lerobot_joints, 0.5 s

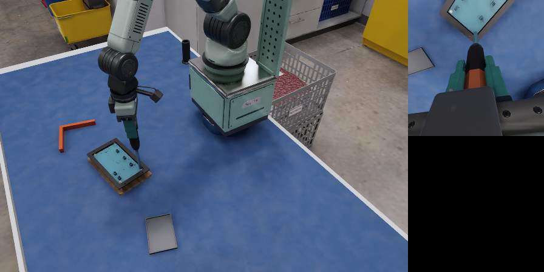R joints -12 29 5 118 -5 33 47, 402 87 965, 0 -1 -100, -44 -90 1, 27. Camera 574 795 1602, -37 -62 -69, -86 51 0
{"j1.pos": -12.4, "j2.pos": 29.4, "j3.pos": 5.0, "j4.pos": 117.8, "j5.pos": -5.2, "j6.pos": 32.9, "j7.pos": 47.1, "grip.pos": 29}

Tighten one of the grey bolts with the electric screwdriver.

{"j1.pos": -12.3, "j2.pos": 30.6, "j3.pos": 5.0, "j4.pos": 117.6, "j5.pos": -5.1, "j6.pos": 32.1, "j7.pos": 47.0, "grip.pos": 0}
